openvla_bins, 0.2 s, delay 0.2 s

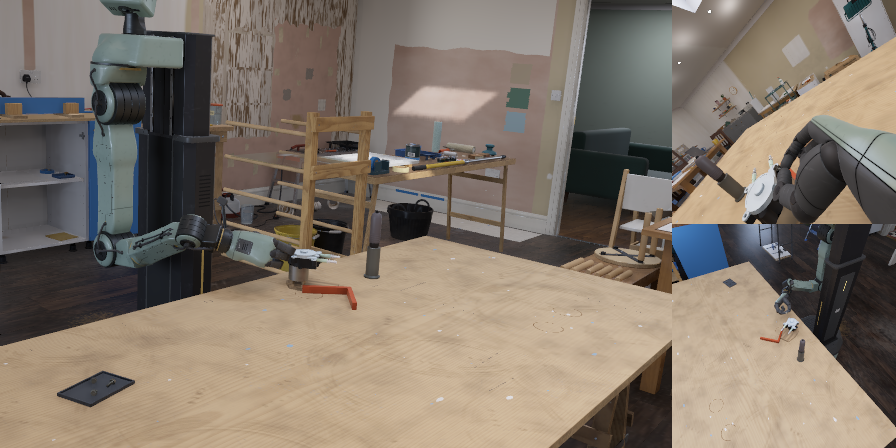R -126 71 1937, 65 19 74, 70 22 -68, 0, tips 23 47 128, 25 65 130, 8 54 76, -13 52 68. Base. Camera 615, 7 -97 -22

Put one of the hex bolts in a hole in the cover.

128 128 129 128 127 128 0 128 128 128 128 128 128 128 128 128 128 128 128 128 128 128
